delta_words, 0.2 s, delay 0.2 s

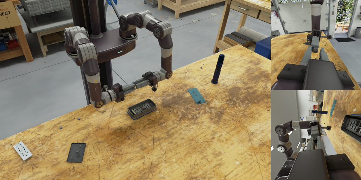R -21 835 1010, 85 0 53, 13 97 -22, 13. L 1 836 1030, -84 0 -54, -52 26 81, 30. Base. Camera 1767, 0 65 76, 100 0 0

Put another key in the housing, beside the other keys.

R left 3 down 4 near 3 tipnear 7 tipleft 8 close 13 L right 62 away 39 tipaway 0
